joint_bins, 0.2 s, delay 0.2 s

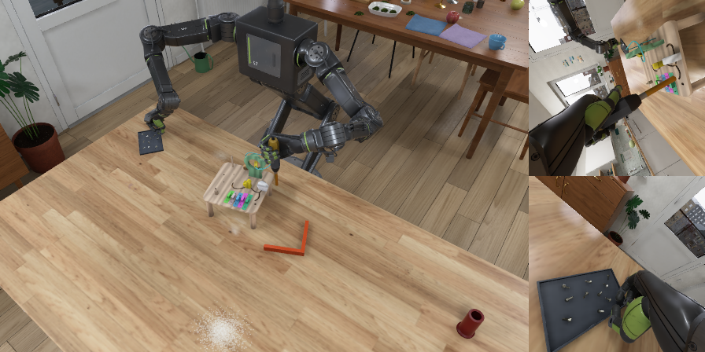R joints 89 43 -114 101 -114 98 -29, 453 -307 775, -1 0 -100, 2 -100 0, 1, tips 18 35 106, 18 59 108, 6 43 74, -10 41 66, -21 39 59. L joints 50 61 -20 81 116 -70 -127, 580 358 1053, 89 -24 -39, 28 96 5, 0, tips 63 -97 79, 21 -42 85, 6 -31 66, -11 -31 64, -28 -40 70. Torso joints 349. Base. Camera 1253 895 1890, -55 -43 -71, -60 80 -2

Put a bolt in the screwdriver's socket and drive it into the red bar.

125 126 127 120 126 123 124 2 128 128 128 128 128 128 128 128 128 128 128 128 128 128 128 128 128 128 128 128 128 128 0 128 128 128 128 128 128 128 128 128 128 128 128 128 128 128 128 128 128 128
